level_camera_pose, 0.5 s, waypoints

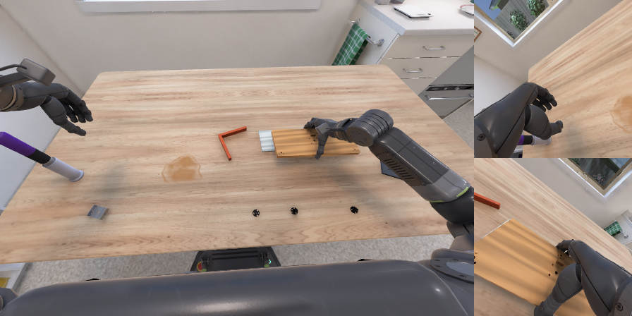R 290 488 379, -9 100 1, -7 -2 100, 96, tips 15 -22 118, 21 114 119, 4 114 118, -12 113 118, -28 109 99. L -389 299 286, -1 100 0, 24 0 -97, 32, tips 15 -23 124, 21 -70 125, 4 -70 125, -13 -71 122, -27 -73 109. Base. Head -3 53. Camera 551, 0 85 53, 100 -1 0
R572622345491600501493498600096t500500500i500500500m500500500r500500500l500500500 L403575322499600500524500403032t500500500i500500500m500500500r500500500l500500500 B500500500 E500500

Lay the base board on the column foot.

R563623358492600501493498600096t499527507i500482506m500497501r500491503 L403575322500600499524500403033m500499500r500499500
